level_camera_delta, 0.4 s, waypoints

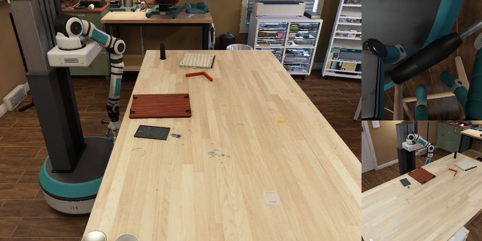R -462 1206 1764, 0 100 0, 92 0 39, 61, tips 0 -39 147, 109 -36 133, 23 31 147, -23 31 146, -112 -36 130. Base. Camera 1505, 0 52 86, 100 0 0

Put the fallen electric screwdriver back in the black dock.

R500520499500500500501t500500500i504499496m500500500r500500500l500500500 B500500500
